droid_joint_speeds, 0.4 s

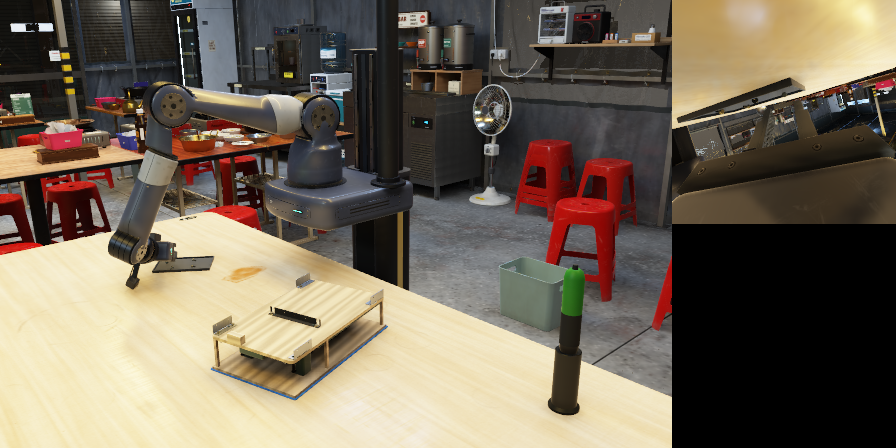R joints 9 86 67 -48 83 -21, 396 -219 793, -65 -64 -41, 70 -71 0, 30. Torso joints 588. Base. Camera 977 1285 1332, -58 -76 -29, -79 61 -3

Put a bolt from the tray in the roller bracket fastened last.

[0.00, 0.03, -0.02, 0.00, 0.00, 0.00, 0.73, 0.000, 0.000, 0.000, 0.000]
